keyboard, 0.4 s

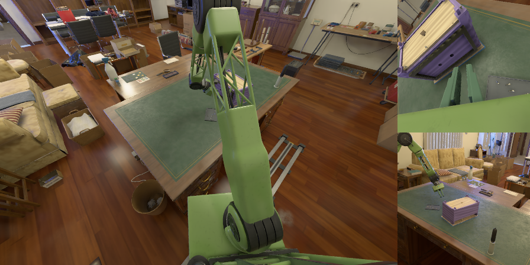R 149 590 898, 70 61 37, 25 28 -93, 14. Base. Head -5 50. Camera 737, 0 77 64, 100 0 0

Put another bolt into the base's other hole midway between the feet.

> a28 f60 s57 k7 q17 l11
